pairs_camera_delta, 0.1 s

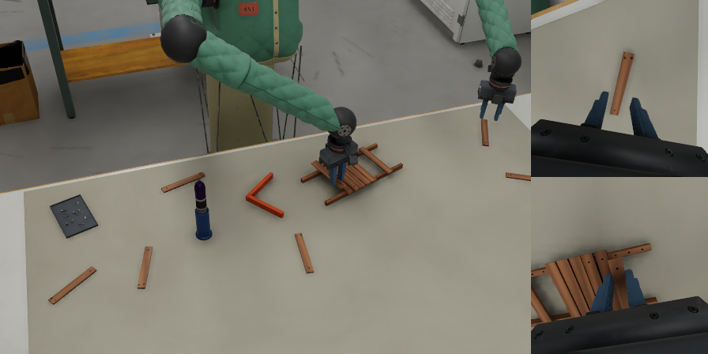R 216 5 1917, 2 76 65, -83 38 -42, 20. L 752 -207 2125, -2 74 67, 98 16 -15, 36. Base. Camera 1357, 1 -74 -68

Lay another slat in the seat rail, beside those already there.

R: position x=+0 y=+0 z=+0 grip=-4 | L: position x=+1 y=+13 z=+13 rotation rx=+0.4 ry=+0.1 rz=-0.4 | base forward=+0 left=+0 turn_left=+0.0
